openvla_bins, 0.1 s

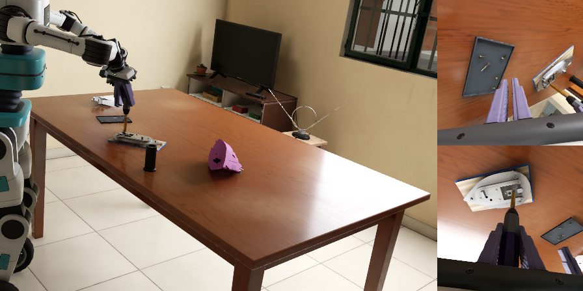R -373 -182 2138, 15 74 65, -82 -28 50, 29. L -467 -196 2407, 3 94 -35, 82 -23 -53, 9. Base. Camera 726, 12 -94 -32

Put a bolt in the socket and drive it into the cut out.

128 128 128 128 128 128 38 128 129 134 136 107 137 19 128 128 128
